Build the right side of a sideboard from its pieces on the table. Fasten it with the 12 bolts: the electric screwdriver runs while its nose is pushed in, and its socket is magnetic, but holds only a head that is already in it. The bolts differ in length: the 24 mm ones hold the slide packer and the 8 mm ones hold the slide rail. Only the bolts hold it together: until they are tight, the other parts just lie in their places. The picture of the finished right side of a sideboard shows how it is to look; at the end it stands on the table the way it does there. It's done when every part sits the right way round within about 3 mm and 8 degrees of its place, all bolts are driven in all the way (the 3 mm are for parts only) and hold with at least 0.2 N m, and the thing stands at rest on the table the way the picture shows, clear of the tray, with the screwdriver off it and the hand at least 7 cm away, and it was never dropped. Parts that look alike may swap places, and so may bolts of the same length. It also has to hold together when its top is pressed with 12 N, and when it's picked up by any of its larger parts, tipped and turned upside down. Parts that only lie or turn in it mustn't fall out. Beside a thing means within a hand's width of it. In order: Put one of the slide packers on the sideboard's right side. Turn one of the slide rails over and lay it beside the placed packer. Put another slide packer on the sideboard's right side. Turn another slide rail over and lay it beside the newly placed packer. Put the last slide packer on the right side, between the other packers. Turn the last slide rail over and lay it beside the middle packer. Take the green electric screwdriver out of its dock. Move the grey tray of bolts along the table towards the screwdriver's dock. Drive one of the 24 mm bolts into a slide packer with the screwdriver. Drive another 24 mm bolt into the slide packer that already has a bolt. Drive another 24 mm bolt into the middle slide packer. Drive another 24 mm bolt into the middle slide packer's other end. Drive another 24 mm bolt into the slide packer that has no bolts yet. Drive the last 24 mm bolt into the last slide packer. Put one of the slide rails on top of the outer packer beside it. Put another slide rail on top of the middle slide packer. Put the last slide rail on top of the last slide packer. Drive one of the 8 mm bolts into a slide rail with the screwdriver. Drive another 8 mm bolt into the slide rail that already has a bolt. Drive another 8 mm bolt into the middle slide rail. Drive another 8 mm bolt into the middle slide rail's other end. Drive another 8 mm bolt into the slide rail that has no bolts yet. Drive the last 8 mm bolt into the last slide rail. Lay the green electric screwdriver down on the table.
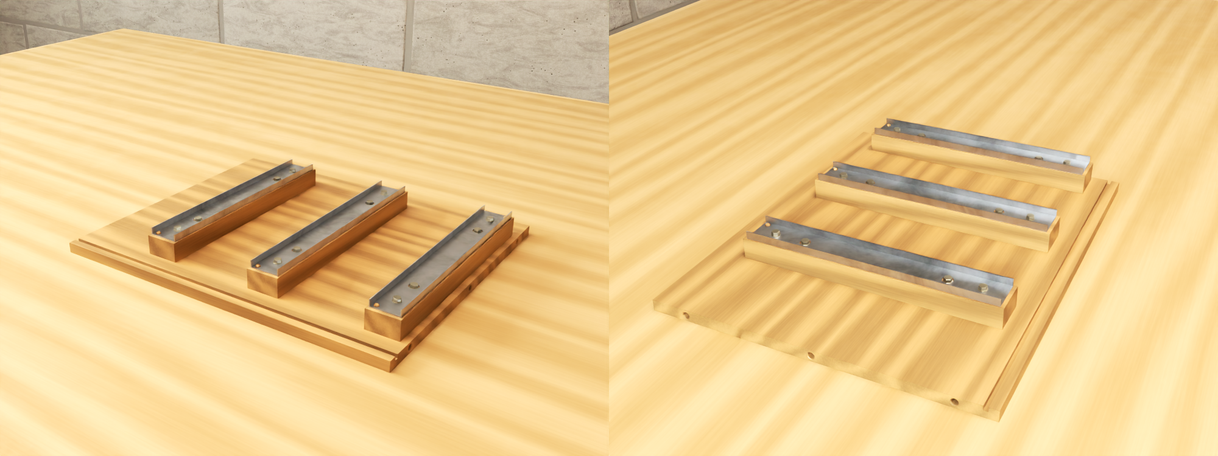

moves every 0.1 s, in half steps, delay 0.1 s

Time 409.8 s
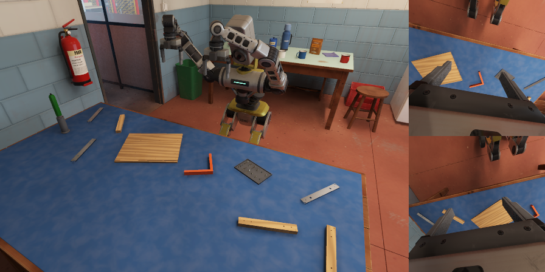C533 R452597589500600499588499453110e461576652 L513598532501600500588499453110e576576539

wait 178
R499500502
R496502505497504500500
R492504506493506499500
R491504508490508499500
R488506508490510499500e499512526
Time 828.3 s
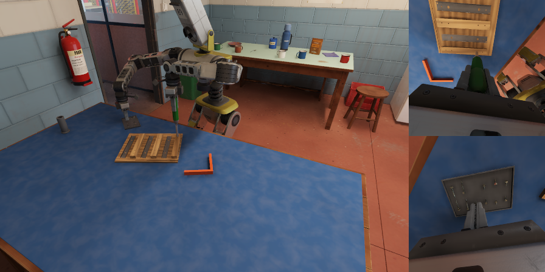C533 R378677570506600499543496410002e385609641 L461635516500600499519501598028e520575475

R547478469496530446500 L500510500
R550486466496530444500 L500512500
R550486463496530444500 L500512500
R550484463497532442500
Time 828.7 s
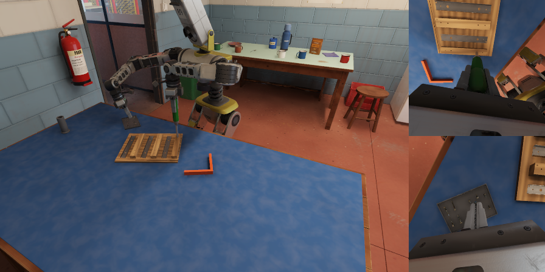C533 R386672564540591492521483404002e384612637 L461636516500600499520501598028e520575475

R547484464497532442500 L501510498
R545482462496532444500
R544482464496532444500
R542480463496532444500
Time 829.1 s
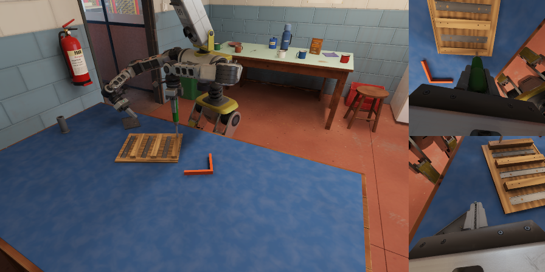C533 R397668556571566476488478403002e385618634 L461636516500600499520501598028e520575475

R541478461496532444500e512530505
R540478463496530444500
R538480464496530444500 L502510501
R532482469495528451500
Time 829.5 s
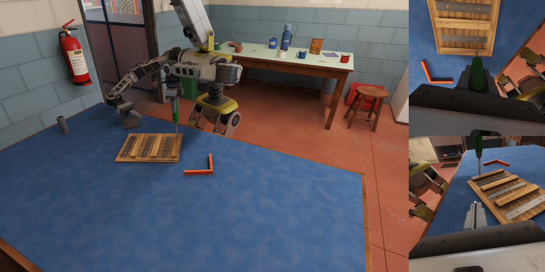C533 R406663548584531456458487410002e388625635 L461637516500600499520501598028e520575475

R521486476497522463500
R510492485498512477500
hold
hold
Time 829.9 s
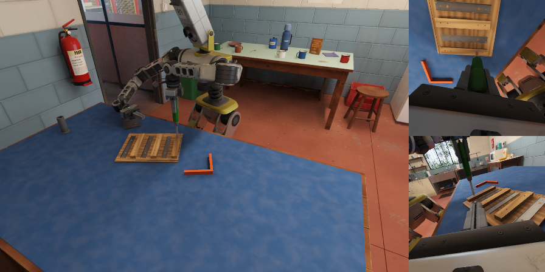C533 R411660543581505442442500418002e392631637 L461637516500600499520501598028e519575475

R500500500500500500500
L501510498
hold
hold
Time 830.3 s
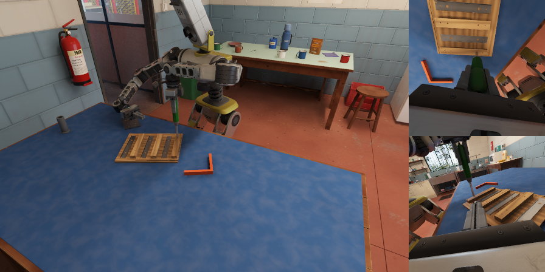C533 R411660543581504442442500419002e392632637 L461637516500600499520501598028e519576475

hold
hold
hold
hold
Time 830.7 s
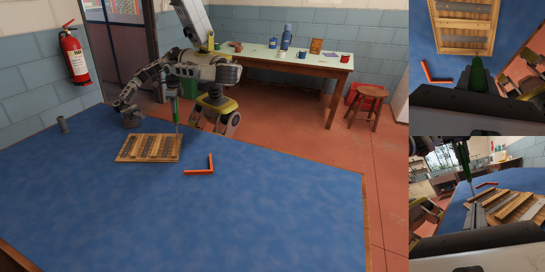C533 R411660543581505442442500419002e392632637 L461637516500600499520501598028e520576475

hold
hold
hold
L500510500
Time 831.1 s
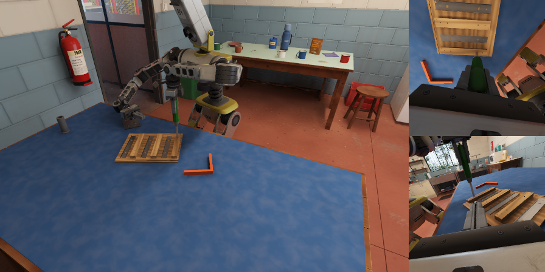C533 R411660543581505442442500419002e392632637 L461637516500600499520501598028e520576475

hold
hold
hold
hold
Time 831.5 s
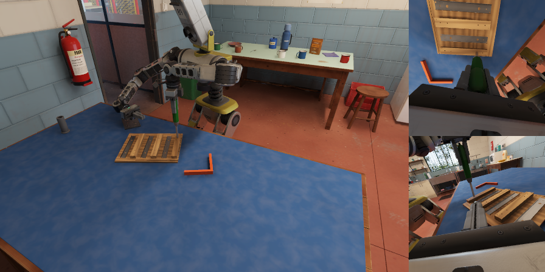C533 R411660543581505442442500419002e392632637 L461637516500600499520501598028e519576475

hold
hold
L503510500
hold
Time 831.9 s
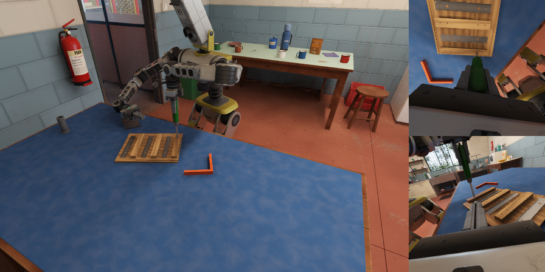C533 R411660543581505442442500419002e392632637 L461637516500600499520501598028e519576475

hold
hold
hold
hold
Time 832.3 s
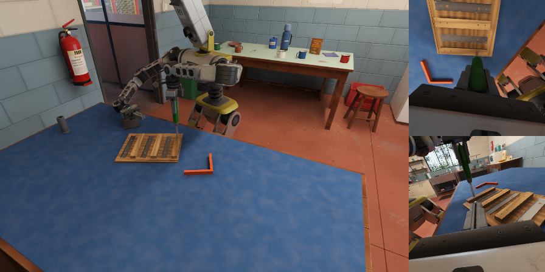C533 R411660543581505442442500419002e392632637 L461637516500600499520501598028e520576475

hold
hold
hold
L501508498
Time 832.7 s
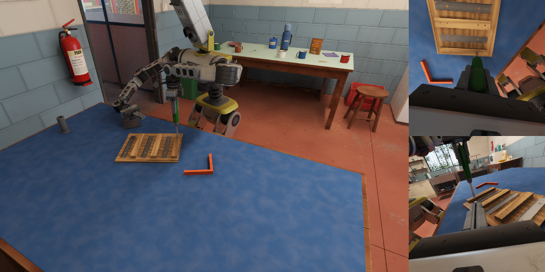C533 R411660543581505442442500419002e392632637 L461638516500600499520501598028e520576475

hold
L501510498
hold
hold
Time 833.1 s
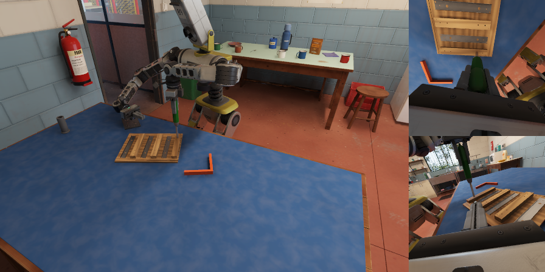C533 R411660543581505442442500419002e392632637 L461638516500600499520501598028e520576475

hold
L500510500
hold
hold
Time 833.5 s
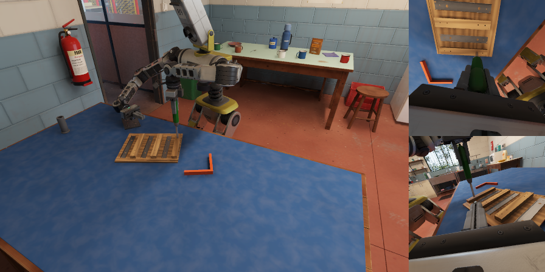C533 R411660543581505442442500419002e392632637 L461638516500600499520501598028e520576475

hold
hold
hold
hold
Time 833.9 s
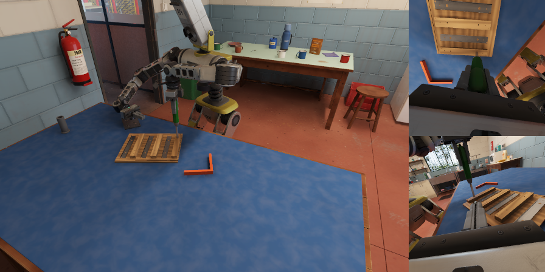C533 R411660543581505442442500419002e392632637 L461638516500600500518501598028e520576475

hold
hold
hold
L500502500500496500500e502494501
L500492500500492500500
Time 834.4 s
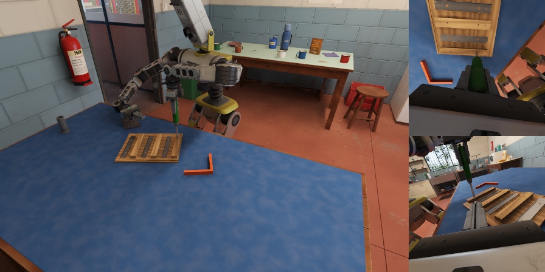C533 R411660543581505442442500419002e392632637 L461638516500600499519501598028e519576475

L500488500500492500500
L502486501
L500484500
L500492500
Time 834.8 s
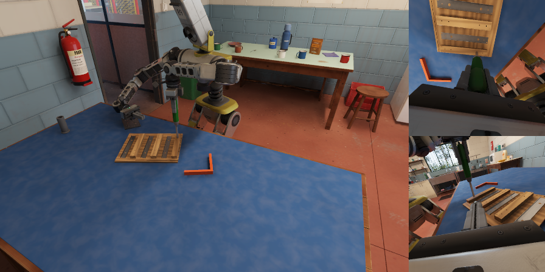C533 R411660542581505442442500419002e392632637 L461636516500600499515501599028e520574475

hold
hold
hold
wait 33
L500494500
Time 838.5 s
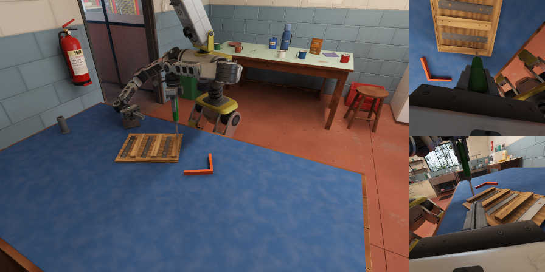C533 R411660543581505442442500419002e392632637 L461635516500600499515501599028e520574475

L499476502
L493458505
L466452518
L436456532500502500500
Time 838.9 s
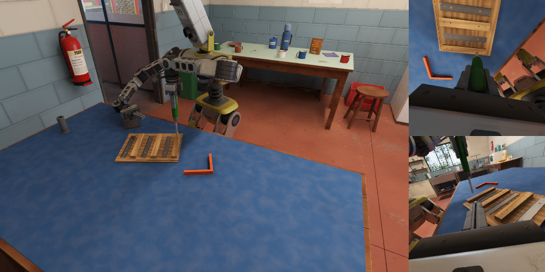C533 R411660542581505442442500419002e392632637 L460629517500600499515501599028e520572476

L418462543e418472541
L414470548500502500500
L412472548
R500500500 L412472548500504503500
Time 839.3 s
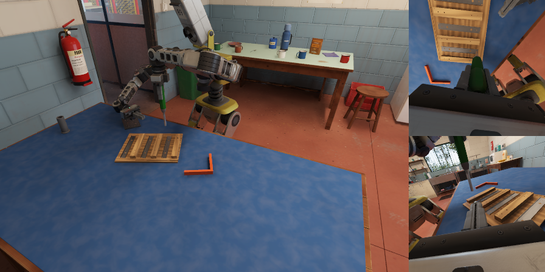C533 R411660543581505442442500419002e392632637 L442622527501600499516501599028e503567484

L413472547
L413472547500502500500
L414472545500502500500
L417474542
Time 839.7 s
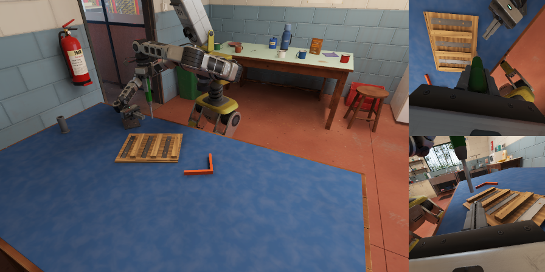C533 R411661543581505442442500419002e392632637 L420615538501600500518500598028e482565502

L436486532500502503500
L461498522
L482502509
hold
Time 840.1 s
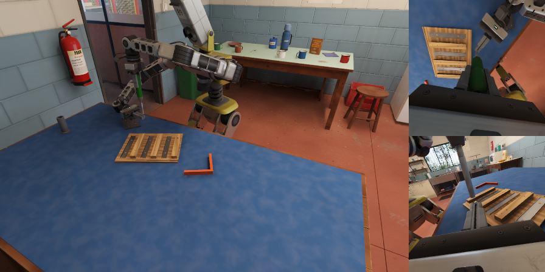C533 R411661543581505442442500419002e392632637 L411614544500600500519500598028e475566511

hold
hold
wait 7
L498502499
L498510499
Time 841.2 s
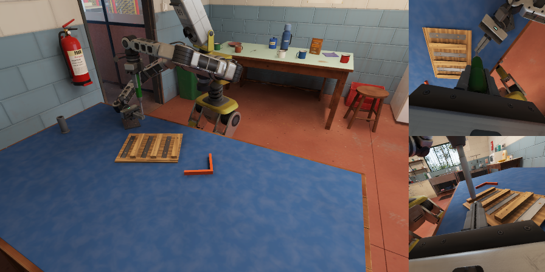C533 R411660543581505442442500419002e392632637 L411614543500600500519500598028e475567511

L498514499
L500510500
L500506500
L498502499
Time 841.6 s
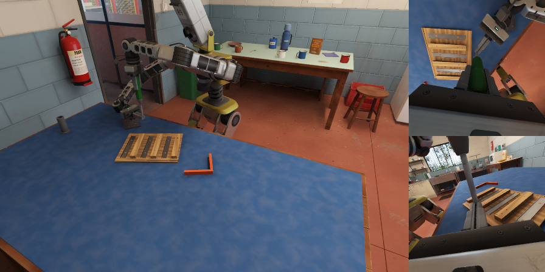C533 R411661543581505442442500419002e392632637 L410616543500600500519500598028e474568511

L500502497
L503500500
L506500502
R500496500 L500500506
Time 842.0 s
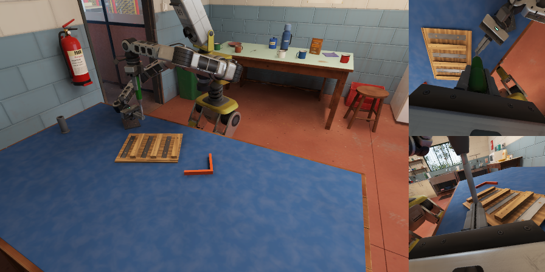C533 R411661543581505442442500419002e392632637 L410617543500600500519500598028e475568510

L496500505
L494502500
L498500496
L504500495
